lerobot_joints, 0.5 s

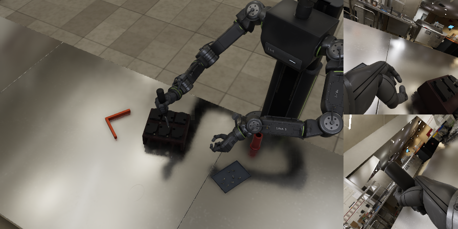R joints 43 22 -30 76 -5 -15 133, 748 -150 278, 65 75 10, 76 -65 -1, 0, tips 29 54 86, 17 30 60, 5 28 59, -8 25 56, -18 24 54. L joints 55 31 -74 90 24 -40 126, 628 15 104, 26 -81 -52, -88 -43 23, 2, tips 14 -29 90, 15 -50 92, 5 -37 62, -9 -33 56, -18 -33 50. Torso joints 688. Base. Camera 1361 515 1326, -45 -46 -76, -71 71 0
{"right_j1.pos": 43.0, "right_j2.pos": 21.6, "right_j3.pos": -30.0, "right_j4.pos": 76.3, "right_j5.pos": -4.8, "right_j6.pos": -15.0, "right_j7.pos": 133.3, "right_grip.pos": 0, "right_thumb_x.pos": 29.4, "right_thumb_y.pos": 53.8, "right_thumb_z.pos": 86.1, "right_index_x.pos": 16.6, "right_index_y.pos": 29.9, "right_index_z.pos": 59.5, "right_middle_x.pos": 4.6, "right_middle_y.pos": 28.5, "right_middle_z.pos": 59.4, "right_ring_x.pos": -7.6, "right_ring_y.pos": 24.9, "right_ring_z.pos": 56.2, "right_little_x.pos": -17.9, "right_little_y.pos": 24.2, "right_little_z.pos": 54.1, "left_j1.pos": 55.5, "left_j2.pos": 31.3, "left_j3.pos": -73.6, "left_j4.pos": 90.3, "left_j5.pos": 23.9, "left_j6.pos": -39.9, "left_j7.pos": 126.4, "left_grip.pos": 3, "left_thumb_x.pos": 14.2, "left_thumb_y.pos": -28.5, "left_thumb_z.pos": 90.0, "left_index_x.pos": 15.0, "left_index_y.pos": -50.4, "left_index_z.pos": 91.5, "left_middle_x.pos": 5.3, "left_middle_y.pos": -36.6, "left_middle_z.pos": 62.0, "left_ring_x.pos": -8.7, "left_ring_y.pos": -33.5, "left_ring_z.pos": 55.6, "left_little_x.pos": -17.5, "left_little_y.pos": -33.2, "left_little_z.pos": 49.5, "t1.pos": 688.0, "forward.pos": 0.0, "left.pos": 0.0, "turn_left.pos": 0.0}

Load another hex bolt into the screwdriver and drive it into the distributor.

{"right_j1.pos": 41.8, "right_j2.pos": 22.7, "right_j3.pos": -28.7, "right_j4.pos": 73.1, "right_j5.pos": -8.5, "right_j6.pos": -7.8, "right_j7.pos": 129.8, "right_grip.pos": 0, "right_thumb_x.pos": 28.5, "right_thumb_y.pos": 55.7, "right_thumb_z.pos": 85.2, "right_index_x.pos": 17.9, "right_index_y.pos": 37.8, "right_index_z.pos": 46.6, "right_middle_x.pos": 3.9, "right_middle_y.pos": 37.5, "right_middle_z.pos": 48.4, "right_ring_x.pos": -8.3, "right_ring_y.pos": 36.8, "right_ring_z.pos": 43.1, "right_little_x.pos": -18.7, "right_little_y.pos": 34.2, "right_little_z.pos": 38.2, "left_j1.pos": 55.4, "left_j2.pos": 31.3, "left_j3.pos": -73.5, "left_j4.pos": 90.4, "left_j5.pos": 23.9, "left_j6.pos": -40.0, "left_j7.pos": 126.4, "left_grip.pos": 2, "left_thumb_x.pos": 14.3, "left_thumb_y.pos": -28.2, "left_thumb_z.pos": 90.0, "left_index_x.pos": 14.9, "left_index_y.pos": -49.7, "left_index_z.pos": 91.4, "left_middle_x.pos": 5.3, "left_middle_y.pos": -36.3, "left_middle_z.pos": 61.5, "left_ring_x.pos": -8.8, "left_ring_y.pos": -33.2, "left_ring_z.pos": 55.5, "left_little_x.pos": -17.3, "left_little_y.pos": -33.2, "left_little_z.pos": 49.7, "t1.pos": 688.1, "forward.pos": 0.1, "left.pos": 0.0, "turn_left.pos": 0.0}
